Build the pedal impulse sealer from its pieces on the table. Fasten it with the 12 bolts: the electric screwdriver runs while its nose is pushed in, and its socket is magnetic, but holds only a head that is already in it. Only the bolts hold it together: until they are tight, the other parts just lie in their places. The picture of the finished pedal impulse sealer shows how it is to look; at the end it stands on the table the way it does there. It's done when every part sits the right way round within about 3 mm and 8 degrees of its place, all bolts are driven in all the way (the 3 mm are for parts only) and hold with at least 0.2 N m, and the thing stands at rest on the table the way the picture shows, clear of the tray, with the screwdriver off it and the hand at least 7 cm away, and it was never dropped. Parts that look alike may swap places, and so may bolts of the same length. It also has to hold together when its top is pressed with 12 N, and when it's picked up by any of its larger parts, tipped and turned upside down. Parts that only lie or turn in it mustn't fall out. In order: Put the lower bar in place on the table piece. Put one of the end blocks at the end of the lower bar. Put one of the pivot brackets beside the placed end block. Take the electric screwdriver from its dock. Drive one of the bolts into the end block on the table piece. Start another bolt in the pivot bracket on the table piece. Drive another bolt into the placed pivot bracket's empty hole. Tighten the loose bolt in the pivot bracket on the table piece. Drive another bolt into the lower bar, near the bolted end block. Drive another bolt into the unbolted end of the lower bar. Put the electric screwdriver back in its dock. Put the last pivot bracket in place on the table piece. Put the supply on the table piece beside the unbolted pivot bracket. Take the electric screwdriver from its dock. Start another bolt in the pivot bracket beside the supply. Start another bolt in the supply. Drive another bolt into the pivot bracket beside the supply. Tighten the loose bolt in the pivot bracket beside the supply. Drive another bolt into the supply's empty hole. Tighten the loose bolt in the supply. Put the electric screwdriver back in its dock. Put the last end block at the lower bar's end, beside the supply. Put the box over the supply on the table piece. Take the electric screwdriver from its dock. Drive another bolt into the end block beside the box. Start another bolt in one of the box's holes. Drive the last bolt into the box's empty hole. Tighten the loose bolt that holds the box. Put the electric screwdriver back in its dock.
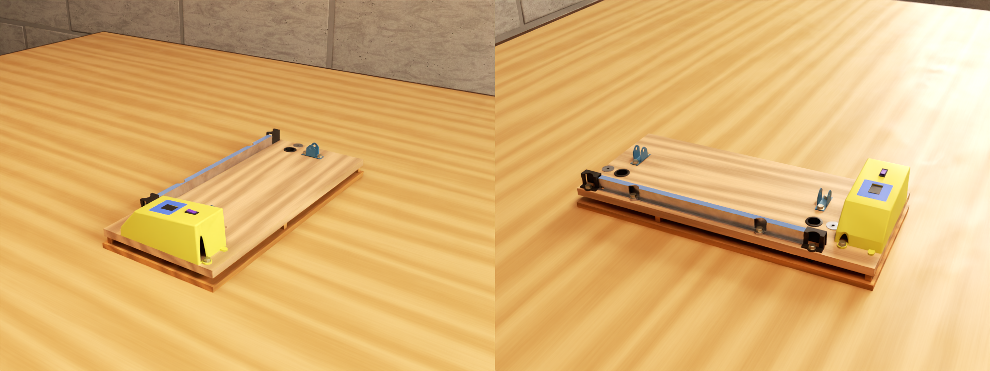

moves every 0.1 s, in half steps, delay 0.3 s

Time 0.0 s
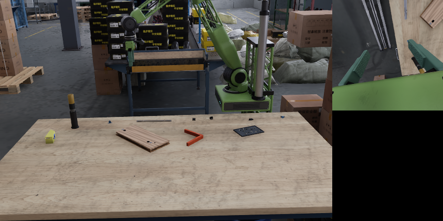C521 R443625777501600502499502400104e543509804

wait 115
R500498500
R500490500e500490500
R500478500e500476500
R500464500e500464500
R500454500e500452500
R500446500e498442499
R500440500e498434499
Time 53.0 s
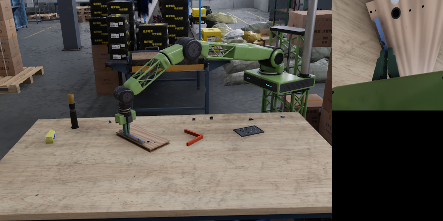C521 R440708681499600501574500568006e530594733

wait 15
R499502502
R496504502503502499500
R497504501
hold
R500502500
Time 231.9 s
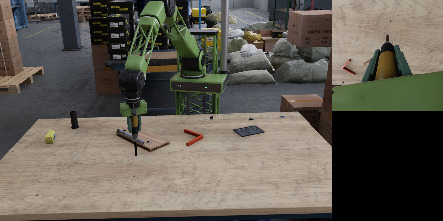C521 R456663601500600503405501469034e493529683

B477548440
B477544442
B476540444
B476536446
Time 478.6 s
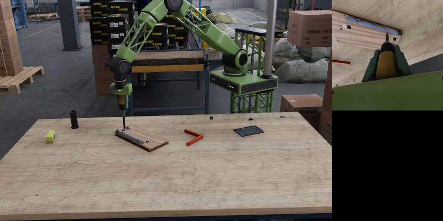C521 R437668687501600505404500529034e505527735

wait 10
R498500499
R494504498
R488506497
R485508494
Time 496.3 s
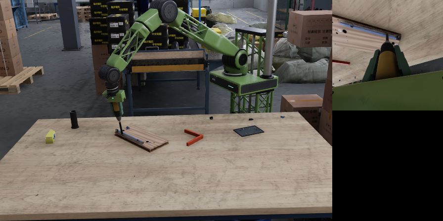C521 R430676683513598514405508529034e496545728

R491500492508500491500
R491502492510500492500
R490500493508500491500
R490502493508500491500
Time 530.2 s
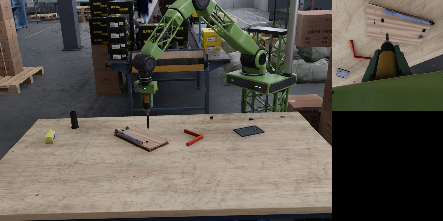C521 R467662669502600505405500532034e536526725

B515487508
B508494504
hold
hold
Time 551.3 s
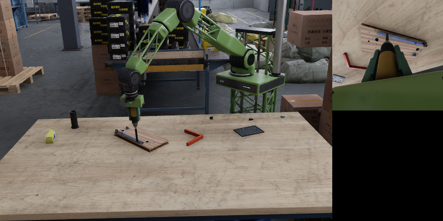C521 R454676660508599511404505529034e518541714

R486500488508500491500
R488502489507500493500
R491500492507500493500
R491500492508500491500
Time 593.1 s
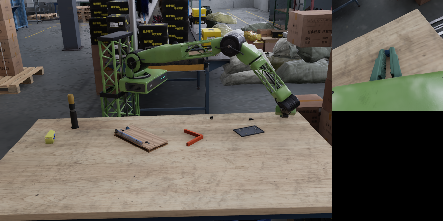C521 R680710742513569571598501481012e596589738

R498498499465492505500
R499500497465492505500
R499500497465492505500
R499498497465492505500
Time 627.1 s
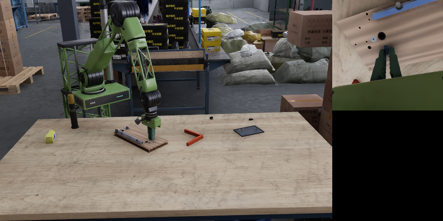C521 R475709667498600497432501573015e446541708

R500490500
hold
hold
hold
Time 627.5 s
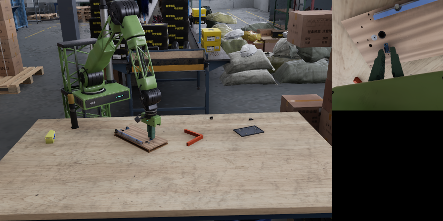C521 R475706667498600497432501573015e445539710

hold
R500496500
R500482500e498484499
R500466500e501466498
R500454500e502454497
R500448500e502448497
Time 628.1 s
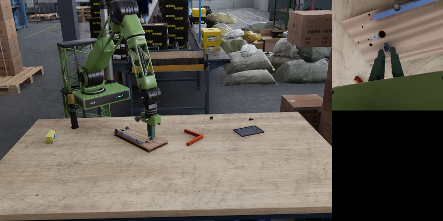C521 R475704667498600498432501573015e445537710

R500442500e501442498
R500442500e503440495
R500450500e506444492
R500462500e508454488
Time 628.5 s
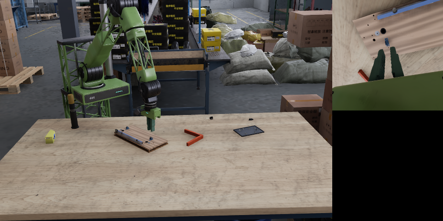C521 R475692667498600497432501573015e444526711

R500476500e508468488
R500490500
hold
hold
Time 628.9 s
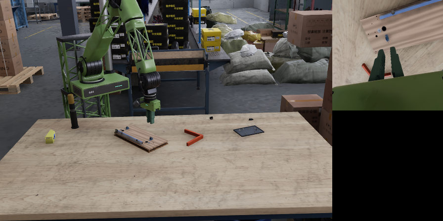C521 R476683667498600497432501573015e445517710

hold
hold
hold
hold
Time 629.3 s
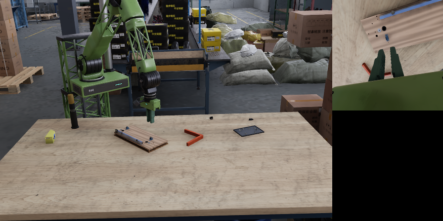C521 R475683667498600497432501573015e445517710

R505502496
R518506488501504498500
R536510479502510497500
R555514469502518494500
R568516464503524492514
R576518460504530491500
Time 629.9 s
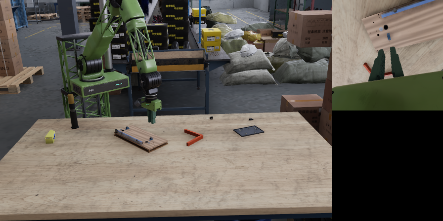C521 R480684664499600498435501576015e447519709

R578520456505532489500
R579522455505532489500
R576524455505532489500
R575522457505530489500
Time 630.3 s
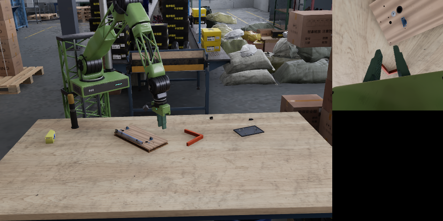C521 R498689654506600501455502589029e453528704

R569518460504528491500
R557516466501522491500
R544512474500516493500
R532510481501510496500
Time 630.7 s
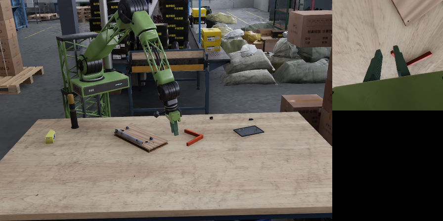C521 R514694645513599503476501597029e459539699

R523506487
hold
hold
hold
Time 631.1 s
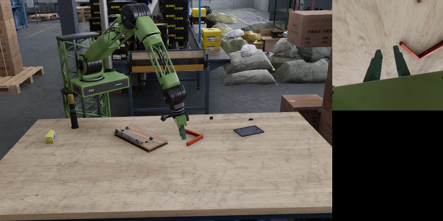C521 R520696641516599502482501598029e462544698

hold
hold
B503503507
B507510520
B513518534
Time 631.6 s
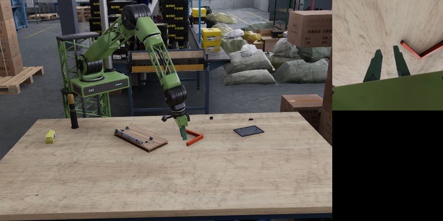C521 R520695641516599502482501598029e462544698

B519524547
B523529558
B528531566
B531532570
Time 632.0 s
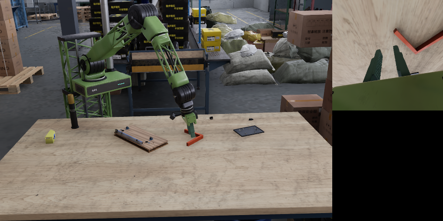C521 R540695654516599503475501597029e482544708

B533531570
B534528568
B531524562
B527518553
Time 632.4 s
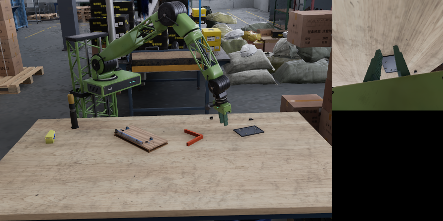C521 R591696692515599506456501590029e524544734

B522513542
B515509528
B508504514
hold
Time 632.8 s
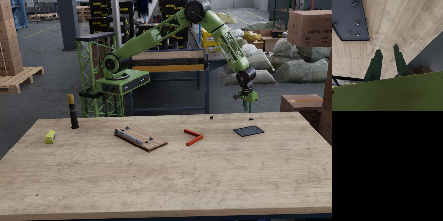C521 R630696734513599509439501579029e553544758

hold
hold
hold
hold
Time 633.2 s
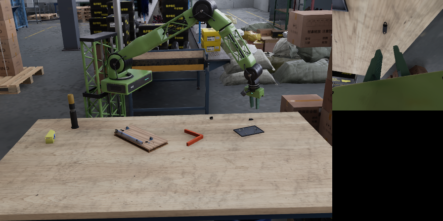C521 R635695740513599509437501578029e557544761

hold
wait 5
R498508499
R498518496
R497530493
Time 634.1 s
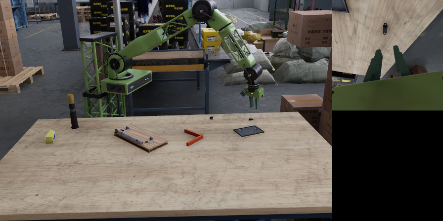C521 R635695740513599509437501578029e557544761

R498538492500502500500
R499536494
R500526500
R500514500
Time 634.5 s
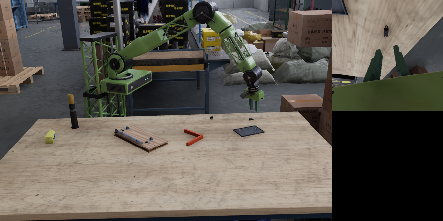C521 R634701739513599509438501578029e559549760

hold
hold
R499500502
hold
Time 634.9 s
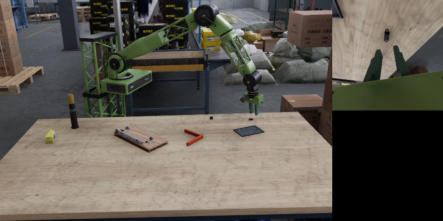C521 R634705738513599509438501578029e560551759

R500500500
hold
hold
hold
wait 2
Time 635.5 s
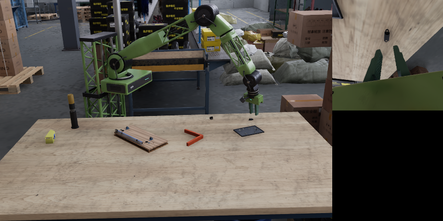C521 R634705739513599509438501578029e560551759

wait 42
R500496500
R497484501
R494480498499504502500
R492494494498514506500
R490510493496520509495
R490516493493524510500
R491514496492526512500
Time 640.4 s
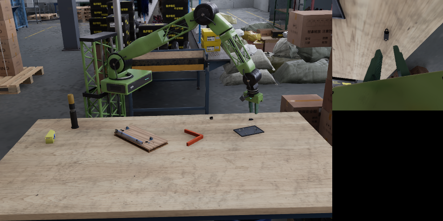C521 R633703738512599508442500581029e559549760

R493516495494526513500
R493516495495522511500
R492514497495518507500
R494514498497514505500
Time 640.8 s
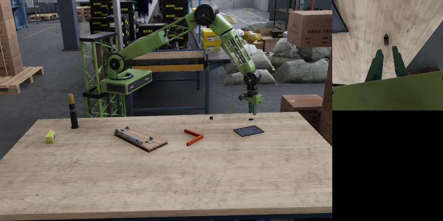C521 R631706737505600502456501590024e561552761

R497516498498508503500
R498516499499504502500
hold
hold
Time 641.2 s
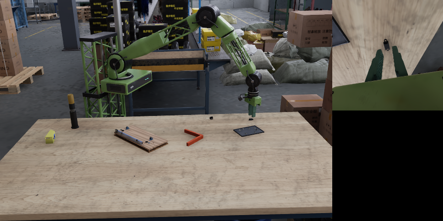C521 R630710736500600499468501595024e563555762

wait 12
R500502500
R500506500
R499510497501500503500
R498510499
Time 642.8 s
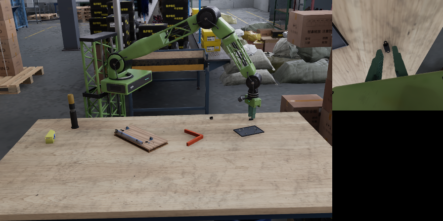C521 R630711736500600498469501595024e563555762

R500510500
R499508502
R500506500
R500504500
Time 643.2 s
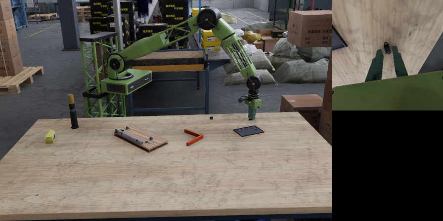C521 R630713736499600499469501595024e564557761

hold
R500504500
hold
R500502500
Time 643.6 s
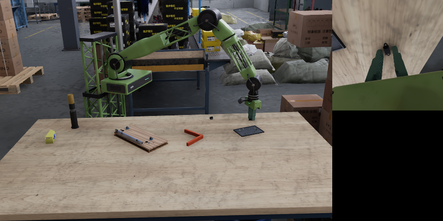C521 R630714736499600499469501595024e564558761

R500502500
hold
R501504498
R500504500
